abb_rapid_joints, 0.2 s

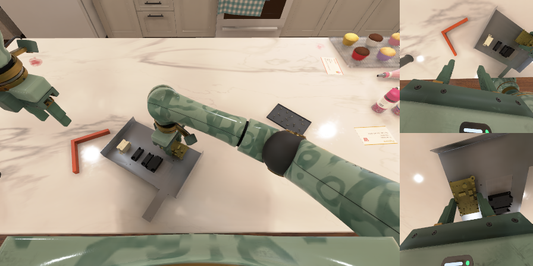R joints 55 -7 -70 70 83 -116 45, 424 88 59, -2 1 -100, -88 48 2, 48. L joints 66 72 -55 119 127 -123 72, 401 354 244, 0 0 -100, -25 -97 0, 54. Torso joints 339. Base. Head 0 58. Camera 135 0 600, 53 0 -85, 0 -100 0
T_ROB_R: MoveAbsJ [55.3,-7.4,-70.1,69.8,82.7,-116.2,44.9], vmax, fine, tool0;
T_ROB_R: g_MoveTo 47.9;
T_ROB_L: MoveAbsJ [66.0,71.6,-55.4,119.1,126.7,-122.9,72.0], vmax, fine, tool0;
T_ROB_L: g_MoveTo 53.6;
Set_torso [338.8];
Set_base [0.0,0.0,0.0];
Set_head [0.1,57.9];

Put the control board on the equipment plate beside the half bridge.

T_ROB_R: MoveAbsJ [55.2,-7.4,-69.8,69.1,82.8,-115.7,44.0], vmax, fine, tool0;
T_ROB_R: g_MoveTo 41.6;
Set_base [0.0,-0.2,0.0];
